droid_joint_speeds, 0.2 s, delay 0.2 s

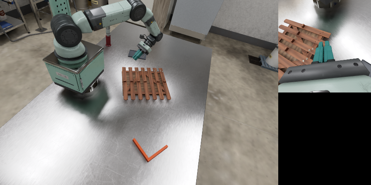R joints -51 74 11 67 -11 93 4, 236 320 90, -39 -69 -61, -87 49 0, 6. Camera 527 -560 773, -16 64 -75, 92 37 12

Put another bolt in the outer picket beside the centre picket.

[-0.20, 0.07, -0.06, 0.06, -0.40, 0.12, -0.29, 1.00]
